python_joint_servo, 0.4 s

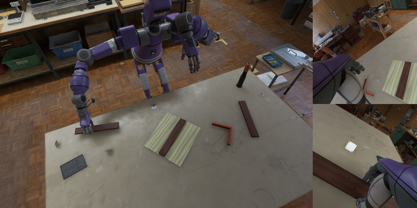R joints 63 88 -60 70 114 -28 -17, 447 -620 46, 1 6 -100, 97 -23 0, 42, tips 15 22 124, 21 79 125, 4 80 125, -12 80 121. L joints 132 14 -53 85 60 -115 56, 550 24 457, 0 0 -100, -100 0 0, 96, tips 15 12 123, 21 -106 124, 4 -106 125, -13 -107 122. Torso joints 381. Base. Camera 1224 -388 1119, -58 19 -79, 37 93 -5
right.servo_j([1.097, 1.543, -1.048, 1.222, 1.990, -0.493, -0.298])
right.gripper.move(0.042)
right.move_thumb(0.015, 0.022, 0.124)
right.move_index(0.021, 0.079, 0.125)
right.move_middle(0.004, 0.080, 0.125)
right.move_ring(-0.012, 0.080, 0.121)
left.servo_j([2.300, 0.245, -0.926, 1.477, 1.046, -2.005, 0.972])
left.gripper.move(0.096)
left.move_thumb(0.015, 0.012, 0.123)
left.move_index(0.021, -0.106, 0.124)
left.move_middle(0.004, -0.106, 0.125)
left.move_ring(-0.013, -0.107, 0.122)
torso.move(0.381)
base.move(0.000, 0.000, 0.000)

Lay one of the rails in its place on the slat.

right.servo_j([1.100, 1.551, -1.044, 1.231, 1.985, -0.501, -0.290])
right.gripper.move(0.027)
right.move_thumb(0.017, 0.050, 0.115)
right.move_index(0.020, 0.058, 0.121)
right.move_middle(0.004, 0.072, 0.123)
right.move_ring(-0.012, 0.076, 0.121)
left.servo_j([2.285, 0.267, -0.929, 1.503, 1.053, -1.998, 0.973])
torso.move(0.382)
